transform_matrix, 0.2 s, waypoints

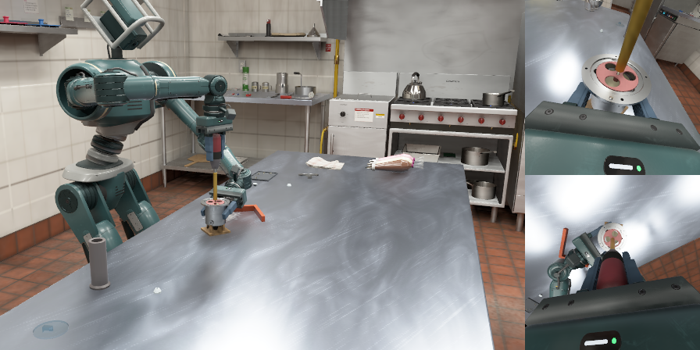R 478 -184 238, 1 -1 -100, -34 -94 0, 35. L 477 -189 60, -8 -95 -30, -100 8 1, 63. Base. Camera 1100 -1589 553, -31 92 -24, 95 32 1
right matrix: 0.939 -0.343 0.012 0.478 -0.343 -0.939 -0.009 -0.184 0.014 0.005 -1.000 0.238; gripper: 0.035
left matrix: -0.018 -0.997 -0.076 0.477 -0.301 0.078 -0.950 -0.189 0.953 0.006 -0.301 0.060; gripper: 0.063
base: 0.000 0.000 0.000

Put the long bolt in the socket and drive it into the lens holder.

right matrix: 0.939 -0.343 0.012 0.478 -0.343 -0.939 -0.011 -0.184 0.015 0.006 -1.000 0.238; gripper: 0.000
left matrix: -0.017 -0.997 -0.076 0.477 -0.300 0.077 -0.951 -0.189 0.954 0.006 -0.301 0.060; gripper: 0.053
